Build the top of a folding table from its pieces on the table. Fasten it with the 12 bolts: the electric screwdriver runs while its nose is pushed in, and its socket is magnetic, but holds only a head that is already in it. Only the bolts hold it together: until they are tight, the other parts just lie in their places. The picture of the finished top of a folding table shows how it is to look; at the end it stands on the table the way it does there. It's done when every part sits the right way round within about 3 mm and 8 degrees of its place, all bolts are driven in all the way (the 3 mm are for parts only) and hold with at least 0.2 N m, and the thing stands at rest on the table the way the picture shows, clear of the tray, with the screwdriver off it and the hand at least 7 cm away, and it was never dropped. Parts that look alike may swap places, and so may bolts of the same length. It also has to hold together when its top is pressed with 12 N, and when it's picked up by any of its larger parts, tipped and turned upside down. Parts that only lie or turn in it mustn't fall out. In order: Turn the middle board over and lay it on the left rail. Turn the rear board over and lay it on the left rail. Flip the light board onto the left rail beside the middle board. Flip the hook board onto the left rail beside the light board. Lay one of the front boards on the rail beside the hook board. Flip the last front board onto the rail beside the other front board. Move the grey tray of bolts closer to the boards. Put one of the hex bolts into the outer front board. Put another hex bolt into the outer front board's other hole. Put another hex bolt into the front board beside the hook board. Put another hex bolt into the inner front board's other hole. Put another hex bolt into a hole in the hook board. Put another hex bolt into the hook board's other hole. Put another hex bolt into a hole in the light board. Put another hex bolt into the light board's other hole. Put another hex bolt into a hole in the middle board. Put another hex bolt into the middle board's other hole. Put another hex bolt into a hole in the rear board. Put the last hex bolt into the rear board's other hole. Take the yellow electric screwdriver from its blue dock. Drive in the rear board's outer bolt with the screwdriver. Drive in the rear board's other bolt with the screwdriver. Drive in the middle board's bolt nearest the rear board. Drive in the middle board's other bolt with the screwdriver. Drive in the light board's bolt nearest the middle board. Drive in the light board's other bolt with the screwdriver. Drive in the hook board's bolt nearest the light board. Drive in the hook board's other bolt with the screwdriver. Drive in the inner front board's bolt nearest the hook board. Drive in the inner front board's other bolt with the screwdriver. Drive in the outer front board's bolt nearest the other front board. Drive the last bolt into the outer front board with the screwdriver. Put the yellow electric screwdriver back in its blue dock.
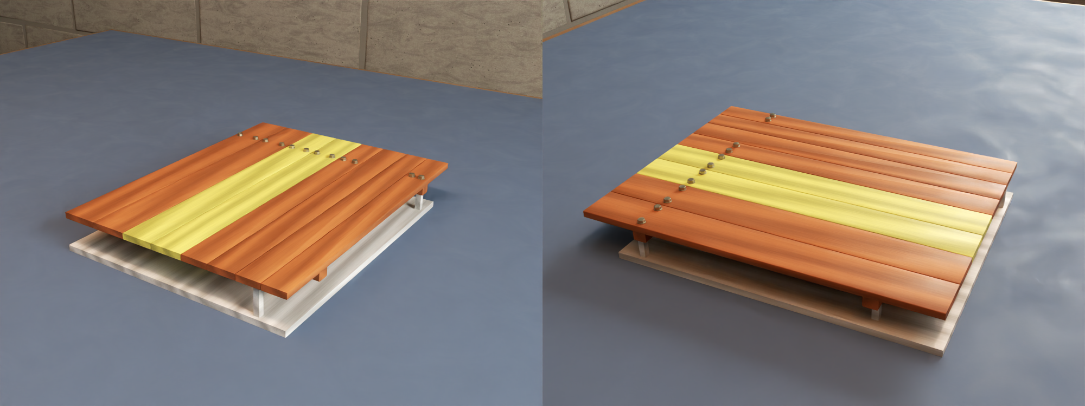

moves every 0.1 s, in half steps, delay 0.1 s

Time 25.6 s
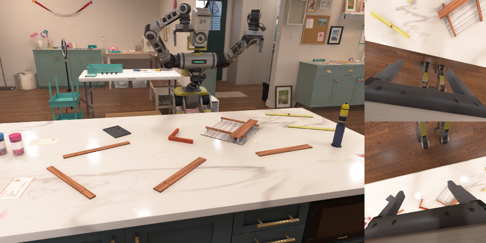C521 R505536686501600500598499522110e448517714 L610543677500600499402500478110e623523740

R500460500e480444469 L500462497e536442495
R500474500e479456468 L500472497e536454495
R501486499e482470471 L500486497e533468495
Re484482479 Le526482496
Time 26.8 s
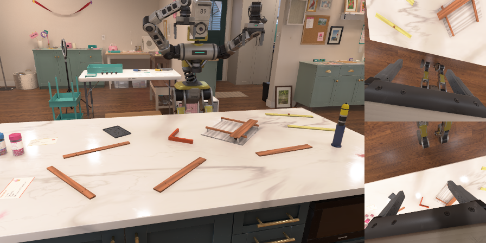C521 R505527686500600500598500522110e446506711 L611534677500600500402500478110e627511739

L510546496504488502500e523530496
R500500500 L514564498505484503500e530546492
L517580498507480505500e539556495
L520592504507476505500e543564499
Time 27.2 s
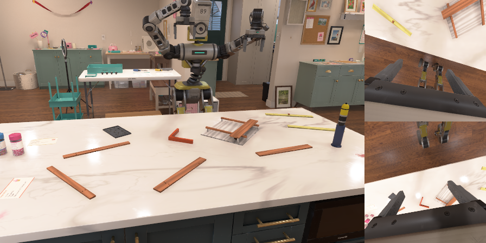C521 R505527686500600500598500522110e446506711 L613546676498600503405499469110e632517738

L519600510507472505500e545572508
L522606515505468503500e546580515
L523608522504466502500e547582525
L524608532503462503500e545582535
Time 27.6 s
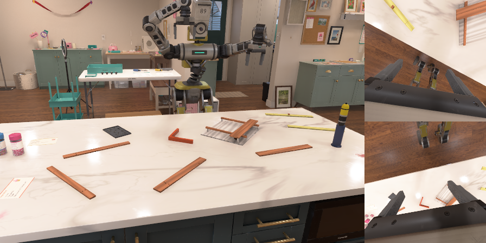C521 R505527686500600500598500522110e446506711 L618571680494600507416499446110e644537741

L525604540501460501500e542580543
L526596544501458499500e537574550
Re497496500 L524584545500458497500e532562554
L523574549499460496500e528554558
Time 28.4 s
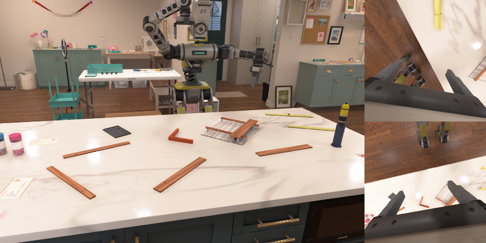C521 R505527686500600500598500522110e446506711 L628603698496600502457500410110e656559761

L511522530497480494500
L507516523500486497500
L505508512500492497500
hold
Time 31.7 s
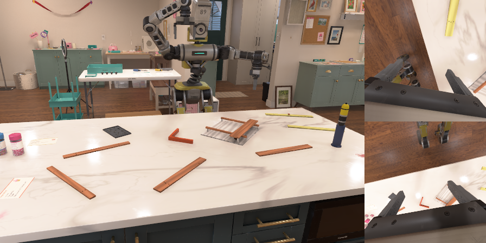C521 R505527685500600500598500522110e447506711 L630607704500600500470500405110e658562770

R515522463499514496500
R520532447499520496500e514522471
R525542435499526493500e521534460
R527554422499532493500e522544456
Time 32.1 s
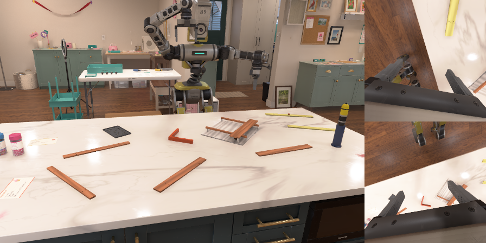C521 R508531678503600499599497511110e449509707 L630607704500600500470500405110e658562770

R527566414499536493500e525550453
R526580409500540494500e527558452
R525594408500542494500e528568453
R521606409500544494500e528576456
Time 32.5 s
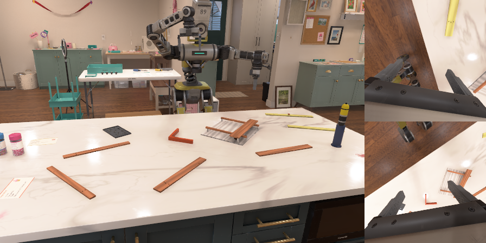C521 R514548657508600498598492481110e456523695 L630607704500600500470500405110e658562770

R515618412500548497500e528582462
R509628420501548499500e526584466
R502636431503546500500e523588474
R496638442503544503500e521586481
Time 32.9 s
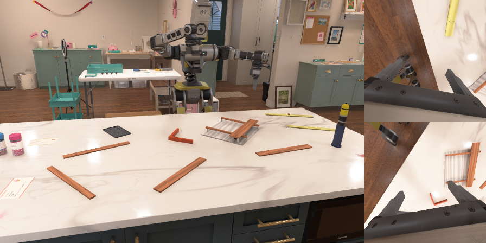C521 R517570641509600497587491452110e461537689 L630607704500600500470500405110e658562770

R490634453504542504500e518584487
R486626467503538506500e516576494 Le501498501
R483620478503534506500
R485604486503528506500e508562500
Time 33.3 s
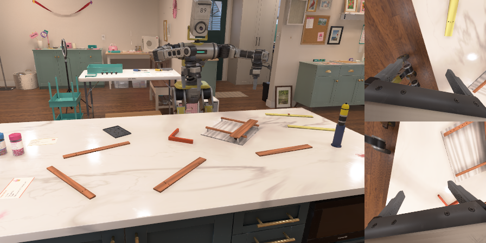C521 R515599631505600499569496427110e465554686 L630607704500600500470500405110e658560770

R485578492500522506500 Le500500500
R487560498501516504500e504538504
R493534498500508503500
R496520501
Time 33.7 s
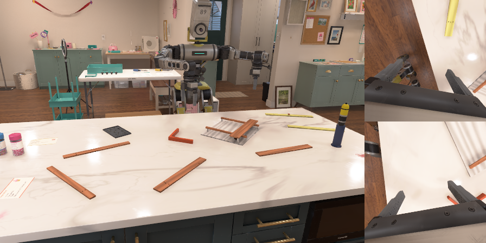C521 R511619629501600500554500416110e467566686 L630607704500600500470500405110e658562770

hold
hold
R500500500
hold
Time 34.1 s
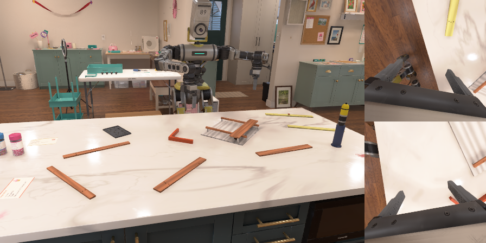C521 R511620629500600500554500416110e467566686 L630607704500600500470500405110e658562770

hold
R500500500500502500500
hold
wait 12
B500500498
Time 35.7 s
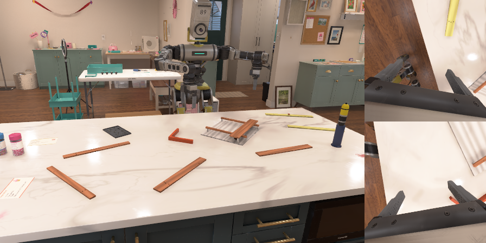C521 R511620629500600500553500416110e467566686 L630607704500600500470500405110e658562770

R493500501 L497500497 B498500492
R481500503500502500500 L489500488500504500500 B496500483
R467500505500506500500 L481500479500506500500 B494500474
R459500505500508500500 L477500475500508500500 B492500465
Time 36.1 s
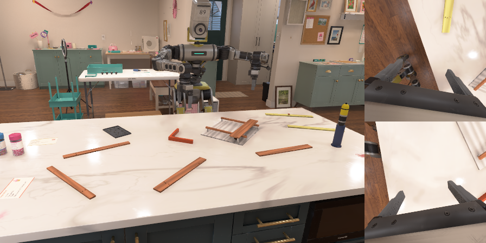C521 R503620631500600500550500413110e463566689 L626607700500600500465500406110e657563766

R456500508501508499500 L476500473500508500500 B490500456
R457500512501508499500 L473498476500508500500 B488501448
R460500512500508500500 L473498476500508500500 B486501441
R464500514500508500500 L474500480499506499500 B485501435
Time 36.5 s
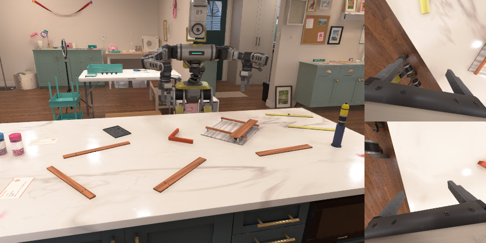C521 R472620644500600500531500405110e443567705 L606607687500600500447500415110e650564747

R467500514500506500500 L475500485499506499500 B484501429
R471500513500506500500 L478500487500506500500e487496482 B483501425
R477500513e484504515 L481500490 B482501422
R484500512500504500500 L483500493499504501500 B481501419
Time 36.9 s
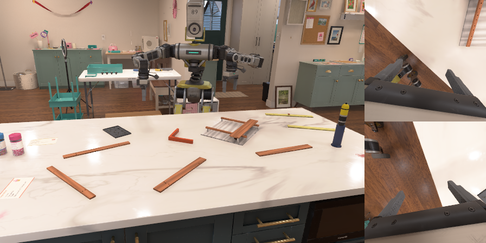C521 R437619670500600500505500400110e422566736 L577607677500600500427500432110e634565724

R488502511 L488500495 B481502418
R493498507 L493498498 B482502418
B482502420
R503500497 L503500500 B482501422
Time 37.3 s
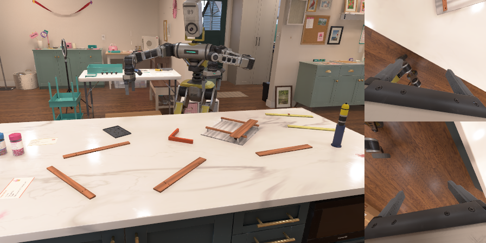C521 R409620706500600500479500402110e411567774 L546607676500600500412500453110e614565707

R506500495 L506500500 B483501425
R508498490500498500500 L511500501500498500500 B484501430
R509500484500496500500 L516502499 B485501436
R513500478501496501500 L520500498500496500500 B487501442
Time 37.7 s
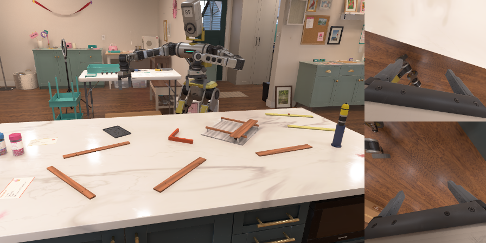C521 R394620743500600499458500409110e413567813 L521607682500600500403500475110e591564696

R514500474501496501500 L524500497500494500500 B489500448
R513500470500494500500 L526502496500494500500 B490500456
R513500467500492500500 L530500495500494500500 B492500465
R516500461500492500500 L534500493500492500500 B494500475
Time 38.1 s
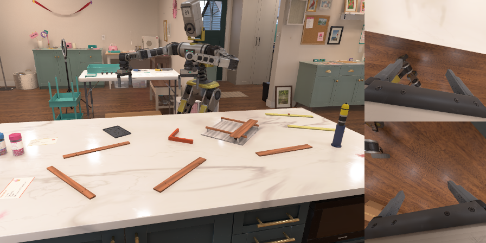C521 R391620759500600500450500414110e417567825 L512608687500600500401500483110e584564694

R518500457500492500500 L539500492500492500500 B496500484
R518500457500492500500 L537500494500492500500
R518498460500492500500 L536500495500492500500 B503500498
R513500467500494500500 L530502495500492500500 B510500500
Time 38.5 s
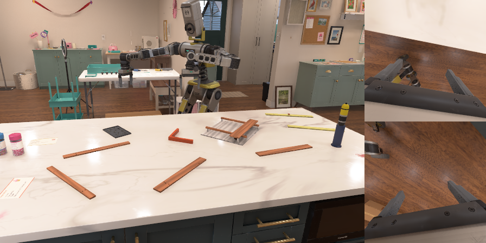C521 R394620756500600500451500413110e421567824 L516607687500600499402500481110e586563694

R505502479 L517502495 B519500500
R502502490500498500500 L506500497 B527500500
R500502494 L501500499 B534500500
B540500500
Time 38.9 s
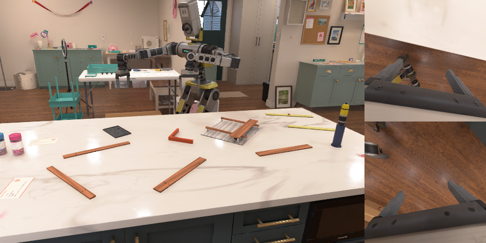C521 R389619746500600500454500411110e418566814 L513607681500600499402500479110e585562691

B546500499
R499502501 B552500499
B558500500
R500502500 B562500500
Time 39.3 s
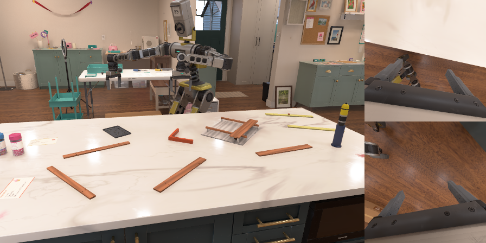C521 R373620733500600500454500411110e403566801 L497607667500600499402500479110e571562677

B566500499
B569500499
B571500500
B571500500
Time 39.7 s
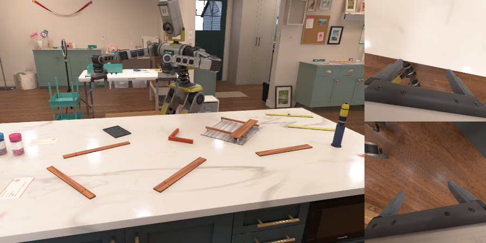C521 R352620713500600500453500412110e382566782 L476607647500600499402500479110e550562658

B571500500
B571500499
B569500499
B567500500
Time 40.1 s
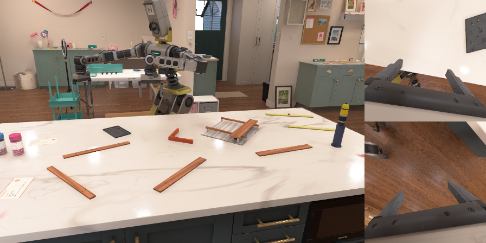C521 R329620692500600500453500412110e360566761 L453607626500600500402500479110e527562637

B564500500
B559500500
B554500499
B549500499
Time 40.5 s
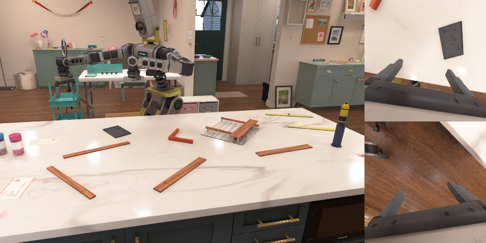C521 R309620674500600500453500412110e339566743 L433608608500600500402500479110e506562619

B543500500
B536500500
B529500500
B521500500
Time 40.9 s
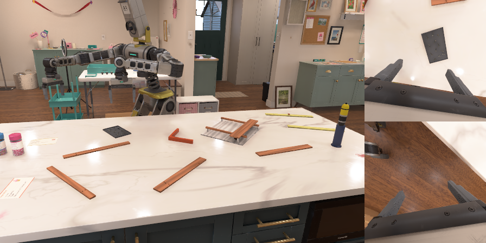C521 R295620663500600500453500412110e325566730 L419608596500600500402500479110e492562606

B514500500
hold
R501498499 L503500500 B502500504
R506498489500498500500 L510500499500498500500 B502500512
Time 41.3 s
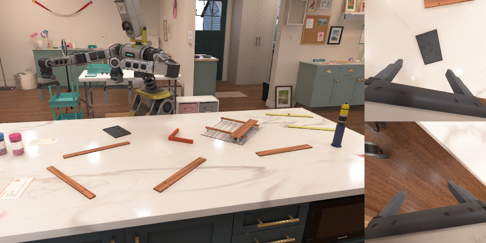C521 R292620659500600500453500412110e320566726 L416608593500600500402500479110e487562601

R513498475500494500500 L521500497500494500500 B505500522
R516502464501492501500 L531500496501492501500 B507500531
R519500461501492501500 L536500498501492501500 B509500540
R522498462500492500500 L537500499500492500500 B511501548
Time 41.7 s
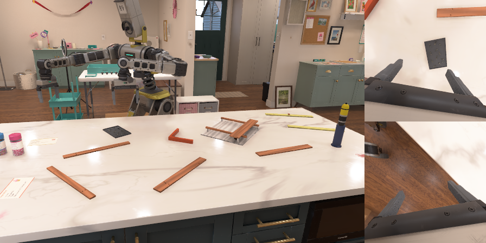C521 R298620642500600500464500407110e321566713 L429607590499600500405499468110e497561605

R522500464499492501500 L534500499500492500500 B513501555
R523500469499494501500 L531500502500494500500 B515501561
R521500473500494500500 L528500504500494500500 B516501567
R520500477500494500500 L527500506501494499500 B516501573
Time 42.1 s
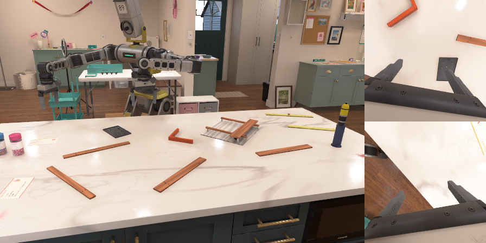C521 R315620609500600500485500401110e326565684 L454607588500600499415499448110e517559617

R522500480500494500500 L524500506501494499500 B517501577
R519498485500496500500 L518500508500496500500 B518501579
R513500488500496500500 L514500506500496500500 B518501581
R509500492 L510502505 B518501582
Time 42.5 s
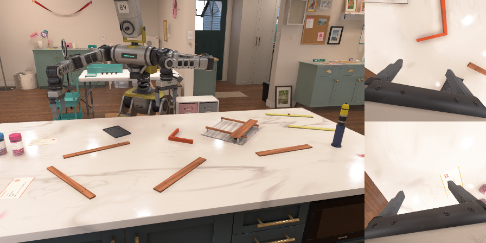C521 R349620572500600501516500401110e343563644 L487607594500600500435500424110e540557643

R507498496 L505500503 B518502581
R501500499 B518502579
R496502501 L497500497 B517501577
R490500504 L495500494500502500500 B517501573
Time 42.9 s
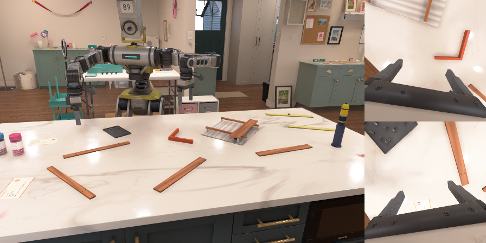C521 R378620552500600500537500407110e356563624 L509607603500600500452500412110e549557660

R486500505500502500500 L490500492 B516501568
R481500503500504500500 L489500488500504500500 B514501562
R477500504499506499500 L487500485500504500500 B512500556
R471498504499506499500 L484498482500506500500 B511500549
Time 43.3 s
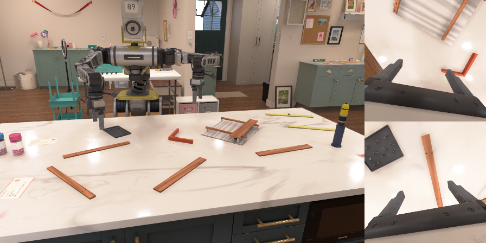C521 R405620540500600500553500415110e370564605 L525608613500600500469500405110e554558677

R466500504500506500500 L483500478500506500500 B509500541
R463502504500506500500 L483500475500506500500 B507501532
R460500504500508500500 L482500474500508500500 B505501523
R457500503500508500500 L479500471500508500500 B503500513
